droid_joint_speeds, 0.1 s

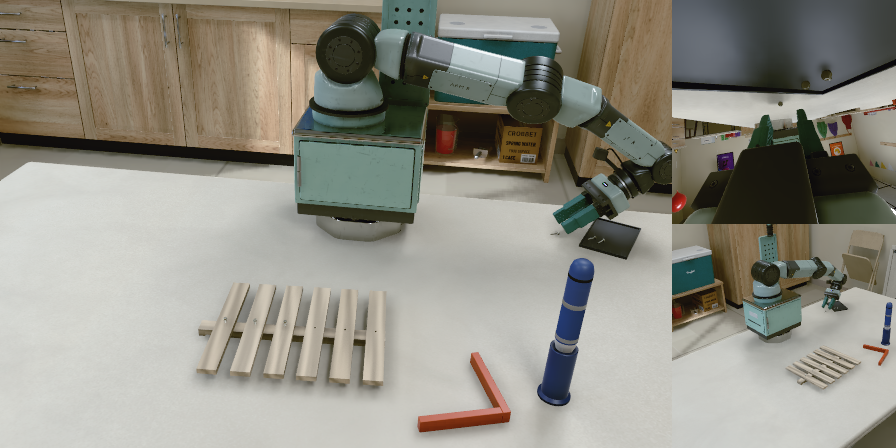R joints -87 95 31 34 -36 111 2, -16 439 34, 21 -78 -59, 97 25 0, 36. Camera 1276 149 682, -87 -14 -47, -16 99 1

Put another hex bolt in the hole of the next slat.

[0.00, 0.00, 0.00, 0.00, 0.00, 0.00, 0.00, 0.83]
